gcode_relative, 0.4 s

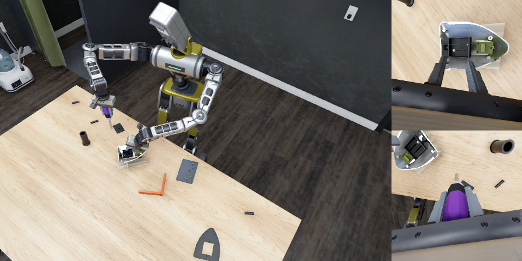R 449 -253 1025, -1 1 -100, 18 -98 -1, 32. L 537 -80 891, -1 -50 -87, -30 83 -47, 38. Base. Camera 1345 524 2222, -62 -19 -76, -35 94 5

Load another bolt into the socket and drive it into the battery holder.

T1 G91 G1 X19.3 Y42.7 Z-12.8 A0.0 B0.0 C0.0 S21.8
T2 G91 G1 X7.1 Y5.8 Z-3.6 A-8.1 B21.0 C23.8 S16.5
